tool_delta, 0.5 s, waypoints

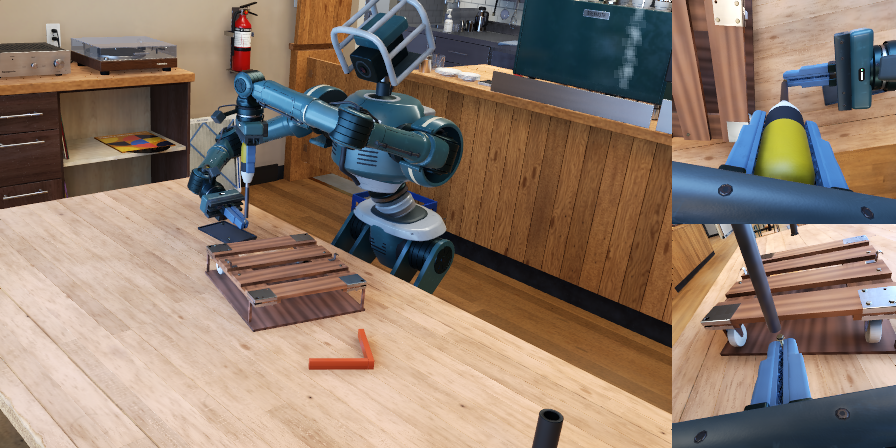R -189 713 1805, 65 28 -71, -73 0 -68, 2. L -178 552 1797, 2 100 1, -31 0 95, 35. Base. Camera 803, 3 36 93, 100 -8 0

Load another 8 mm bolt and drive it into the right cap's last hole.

R500500500500500500498 L502500507500500500465 B500500500
